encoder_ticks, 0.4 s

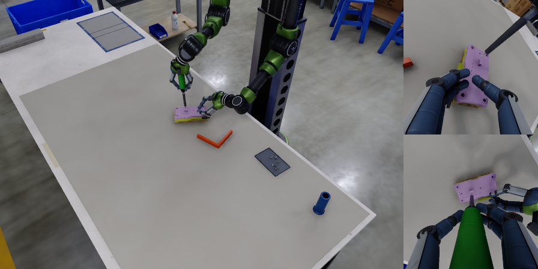R joints -31 14 84 -35 -86 -108, 533 -11 971, -3 5 -100, -74 67 6, 19, tips 0 -19 145, 12 17 146, -12 18 146. L joints 5 -1 60 82 -79 16, 476 62 843, 55 -57 -61, -40 -82 40, 4, tips 0 11 145, 12 -10 147, -12 -10 147. Torso joints 797. Base. Camera 1246 1074 1995, -42 -55 -73, -79 61 0
1695,2213,3004,1652,1065,821,19,0,-19,145,12,17,146,-12,18,146,2105,2033,2729,2984,1144,2226,4,0,11,145,12,-10,147,-12,-10,147,797,0,0,2048

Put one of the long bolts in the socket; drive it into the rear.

1732,2195,2978,1602,1120,819,4,0,10,130,12,-3,137,-12,-6,135,1964,2150,2651,2884,1129,2316,3,0,11,145,12,-10,147,-12,-10,146,797,0,0,2048
